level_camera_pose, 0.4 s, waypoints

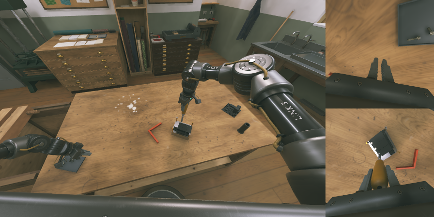R 150 554 499, -1 100 1, -69 0 -72, 34. L -494 736 256, 30 94 17, -82 16 55, 11. Base. Camera 801, 0 75 66, 100 0 0
R537639375499600501431500428034 L377684314530594517418516555011 B500500500

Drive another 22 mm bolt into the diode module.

R538638375499600501431500428000 L358686313514599509401515498011
